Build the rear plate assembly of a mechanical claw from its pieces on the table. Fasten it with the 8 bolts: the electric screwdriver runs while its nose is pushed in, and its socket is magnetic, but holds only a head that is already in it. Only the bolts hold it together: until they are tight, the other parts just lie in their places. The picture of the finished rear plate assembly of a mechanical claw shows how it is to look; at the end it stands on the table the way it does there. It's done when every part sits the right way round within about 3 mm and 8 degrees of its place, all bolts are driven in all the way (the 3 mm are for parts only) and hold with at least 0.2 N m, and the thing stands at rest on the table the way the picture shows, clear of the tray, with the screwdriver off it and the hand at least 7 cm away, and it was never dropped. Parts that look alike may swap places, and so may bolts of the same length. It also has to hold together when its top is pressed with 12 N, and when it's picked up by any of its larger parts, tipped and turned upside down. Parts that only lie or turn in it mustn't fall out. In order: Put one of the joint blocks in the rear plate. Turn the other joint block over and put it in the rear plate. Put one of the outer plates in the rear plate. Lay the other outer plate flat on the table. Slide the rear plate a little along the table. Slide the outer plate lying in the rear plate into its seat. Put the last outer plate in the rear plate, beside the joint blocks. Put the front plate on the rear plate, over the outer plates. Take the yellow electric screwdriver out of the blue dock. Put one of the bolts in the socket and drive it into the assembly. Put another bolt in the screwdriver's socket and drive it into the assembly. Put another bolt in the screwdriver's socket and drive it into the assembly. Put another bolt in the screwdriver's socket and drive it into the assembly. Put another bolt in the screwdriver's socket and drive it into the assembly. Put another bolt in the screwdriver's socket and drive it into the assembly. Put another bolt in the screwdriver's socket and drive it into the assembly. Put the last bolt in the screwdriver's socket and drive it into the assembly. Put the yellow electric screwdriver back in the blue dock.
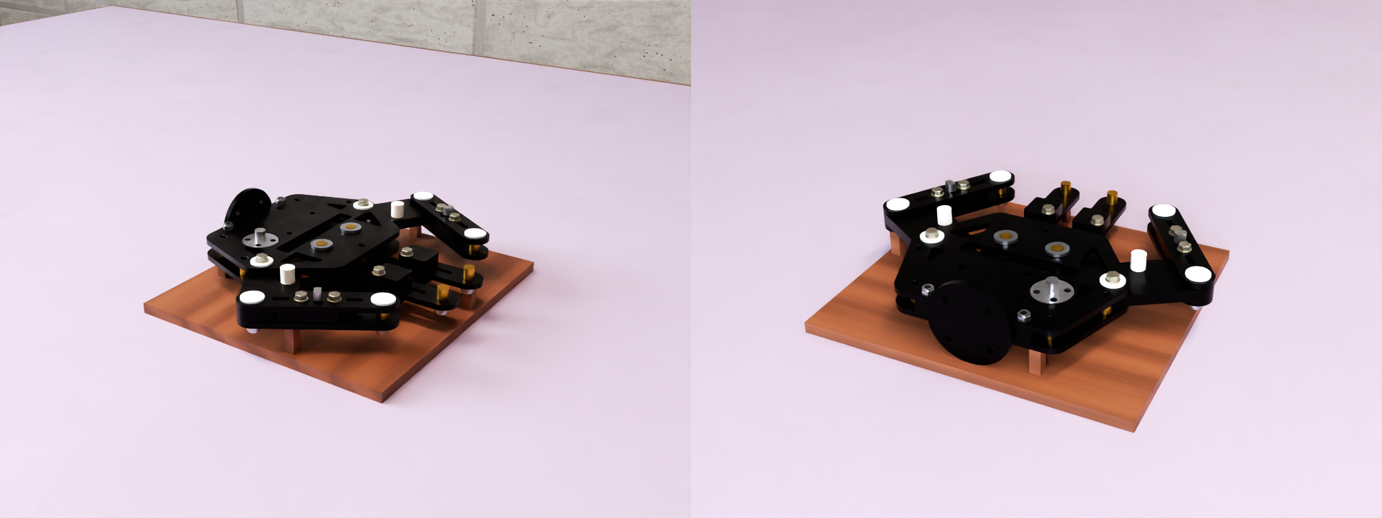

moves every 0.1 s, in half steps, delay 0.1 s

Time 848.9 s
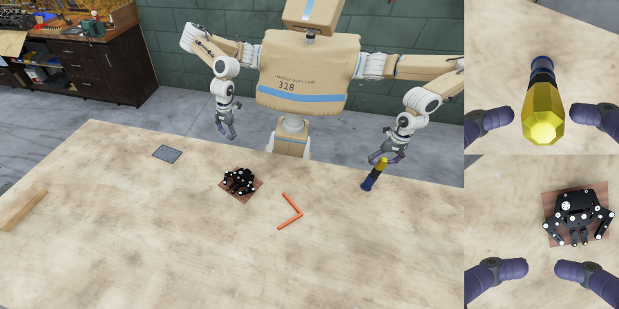C547 R487664430501600501561500421021t500481630i500519631e460579476 L647687400501600501600499506046t500532630i500469630e690594423

L500554503e496542485
L500538503
L500520503
L500506503
hold
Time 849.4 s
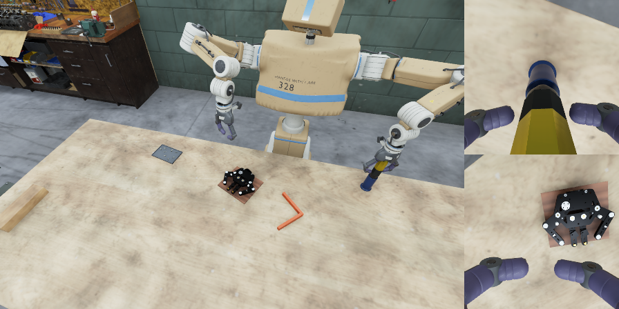C547 R487664430501600501561500421021t500481630i500519631e460579476 L647698400501600500600499506046t500532630i500469630e690603420

hold
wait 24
L501498502499500498500
Lt500497500i500503500
Li500506498
L498498501t500491497i500516495
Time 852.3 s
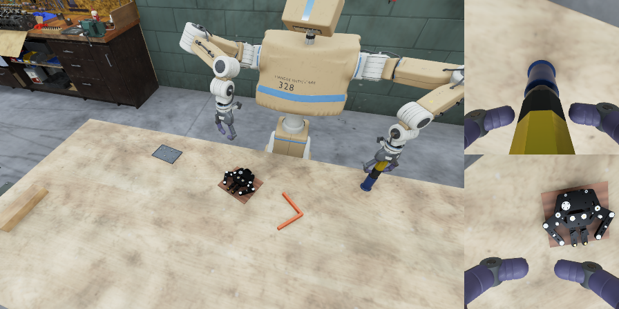C547 R487664430501600501561500421021t500481630i500519631e460579476 L647698400501600500600499506044t500530630i500470630e689603420

Lt500487495i500521491
Lt500498501i500500502
Lt500500501i500501501
L500498503t500495499i500508498
L500500503t500494497i500511495
hold
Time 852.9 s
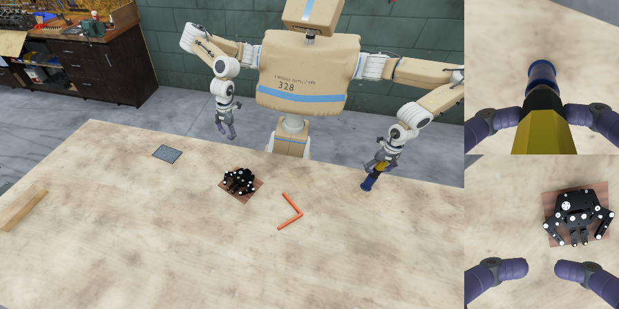C547 R487664430501600501561500421021t500481630i500519631e460579476 L647698400501600500600499506029t500525629i500479629e689603420

Lt500489495i500516492
Lt500487494i500519490
Lt500484494i500522489
Li500523489
Li500523488
Lt500485493
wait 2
Le519572506
Re502500496
Lt500484493e510536503
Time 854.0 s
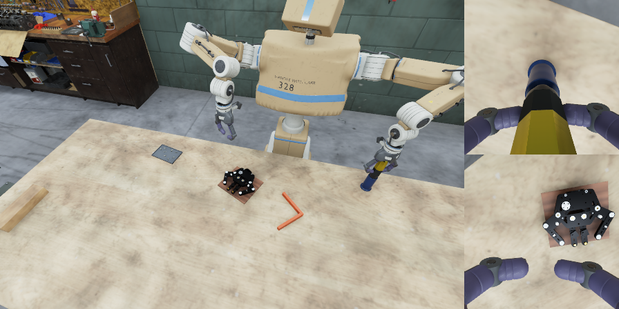C547 R487665430501600501561500421021t500481630i500519631e461580476 L646699400501600500600499506028t500524629i500479629e692611421

Re500492493
Le500508500
Re501496494
Le500506500
Re501494494
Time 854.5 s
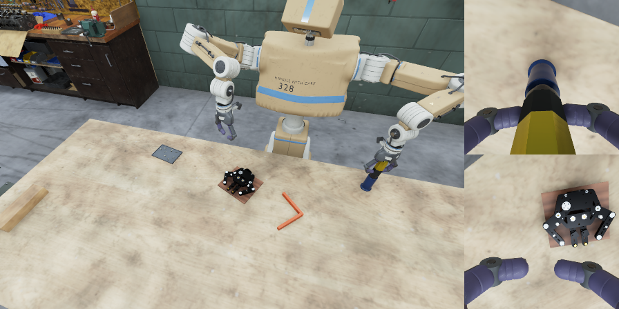C547 R487664430501600501561500421021t500481630i500519631e460580476 L647698400501600500600499506028t500524629i500479629e692611421

Le500508500
Re501494494
Le500508500
Re501494494
Le500508500
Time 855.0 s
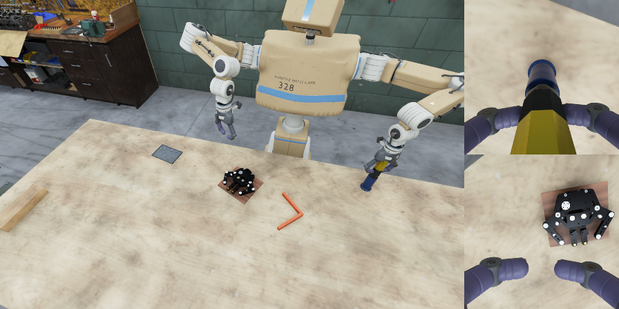C547 R487664430501600501561500421021t500481630i500519631e461579476 L647698400501600500600499506028t500523629i500479629e692611420

Re501494494
Le500508500
hold
hold
hold
